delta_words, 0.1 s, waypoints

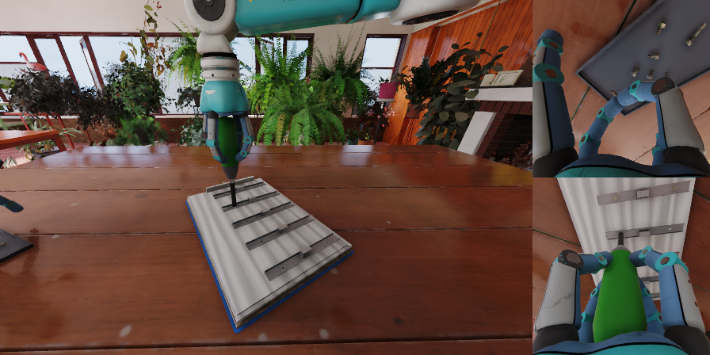R -71 106 333, 1 100 2, 93 0 -36, 27, tips 0 -21 122, 20 0 122, 0 20 122, -21 0 122. L -532 211 230, 0 100 0, 98 0 -22, 0, tips 0 5 110, 76 0 122, 0 -5 111, -82 0 119. Base. Head -24 25. Camera 244, 0 42 91, 100 0 0

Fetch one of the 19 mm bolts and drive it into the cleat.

R down 4 tipaway 0 close 15t500529480i460505466m502459467r538506470 L left 1 down 1 tipaway 0t500498499i500500500m500504497r497500497 B500500500 E495500
